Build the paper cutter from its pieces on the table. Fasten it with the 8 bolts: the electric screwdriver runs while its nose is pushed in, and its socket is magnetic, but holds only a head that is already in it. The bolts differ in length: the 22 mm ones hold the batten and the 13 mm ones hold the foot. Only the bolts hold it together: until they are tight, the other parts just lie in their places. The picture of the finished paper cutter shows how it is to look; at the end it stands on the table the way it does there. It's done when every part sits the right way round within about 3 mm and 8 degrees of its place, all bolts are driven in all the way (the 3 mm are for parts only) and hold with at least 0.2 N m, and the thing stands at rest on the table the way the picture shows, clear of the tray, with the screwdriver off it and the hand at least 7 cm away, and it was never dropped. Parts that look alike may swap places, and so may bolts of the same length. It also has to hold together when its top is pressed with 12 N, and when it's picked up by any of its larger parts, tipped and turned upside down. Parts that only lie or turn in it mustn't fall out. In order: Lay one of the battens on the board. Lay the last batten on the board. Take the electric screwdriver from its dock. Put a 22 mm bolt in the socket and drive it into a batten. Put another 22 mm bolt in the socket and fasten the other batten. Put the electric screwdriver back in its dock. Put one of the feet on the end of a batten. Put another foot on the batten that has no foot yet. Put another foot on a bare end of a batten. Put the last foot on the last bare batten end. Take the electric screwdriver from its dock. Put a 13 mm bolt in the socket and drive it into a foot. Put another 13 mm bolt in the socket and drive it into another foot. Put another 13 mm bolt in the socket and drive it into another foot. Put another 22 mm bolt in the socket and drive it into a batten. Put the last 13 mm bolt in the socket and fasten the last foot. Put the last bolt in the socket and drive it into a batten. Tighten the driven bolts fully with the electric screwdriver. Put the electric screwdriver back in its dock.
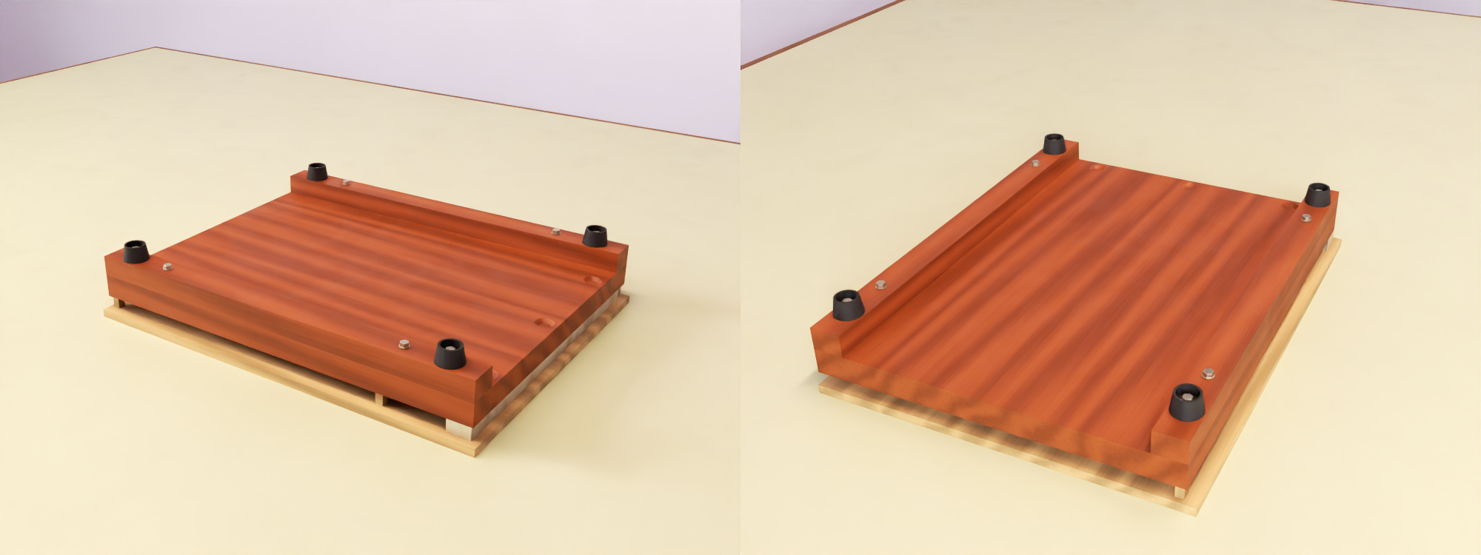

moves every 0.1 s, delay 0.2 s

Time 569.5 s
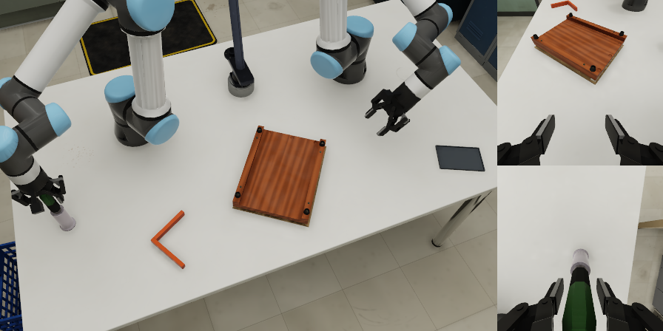C557 R352772394502600501407502464048 L592775468440577477464500593071

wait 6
R500499500
R500494500
R500488500
R500480500
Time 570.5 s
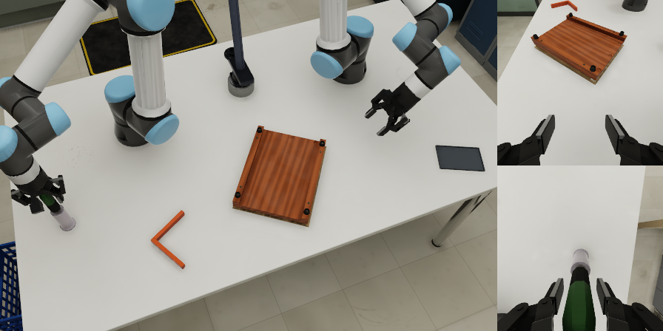C557 R352772394502600501407502464048 L592775468440577477464500593071

R501472500
R502463499
R502460499500500500522
R501463499
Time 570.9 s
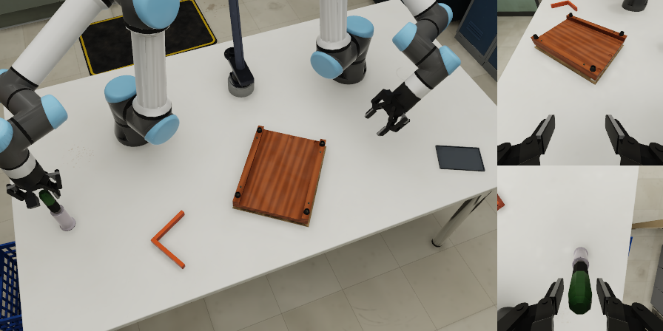C557 R352763394501600501407502464048 L592775468440577477464500593071

R500471500
R499481500
R499489500
hold
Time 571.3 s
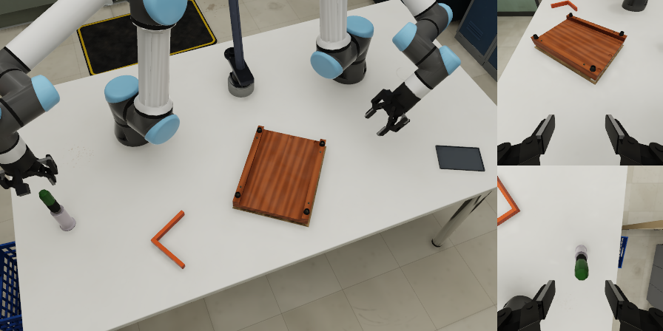C557 R353748394501600500407501464070 L592775468440577477464500593071

hold
R500500500
hold
hold
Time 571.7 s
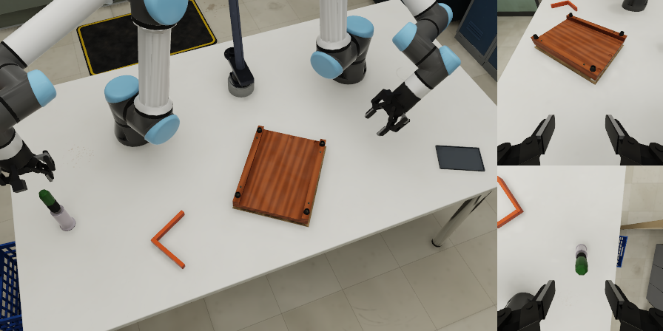C557 R353745394501600501407501464070 L592775468440577477464500593071

hold
hold
hold
hold
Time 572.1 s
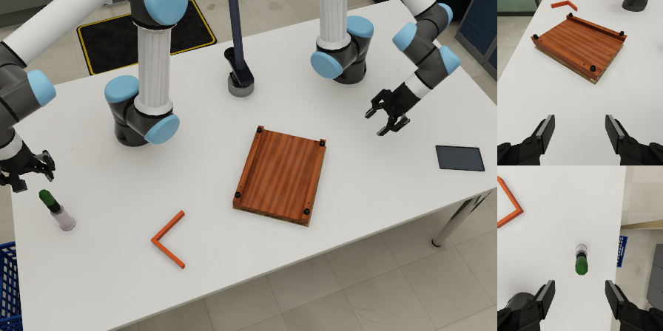C557 R353745394501600501407501464070 L592775468440577477464500593071

hold
hold
hold
hold
